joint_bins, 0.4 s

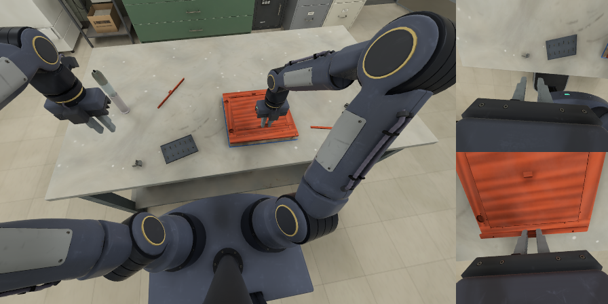R joints -6 27 -9 107 -21 47 14, 437 -235 101, 0 2 -100, -3 -100 -2, 17. L joints 20 1 21 101 -21 79 6, 372 290 281, -1 0 -100, 0 -100 0, 23. Torso joints 455. Base. Camera 35 -10 689, 45 -7 -89, -16 -99 0

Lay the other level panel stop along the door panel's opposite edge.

132 140 126 131 126 111 129 0 128 128 128 128 128 128 128 53 128 128 128 128
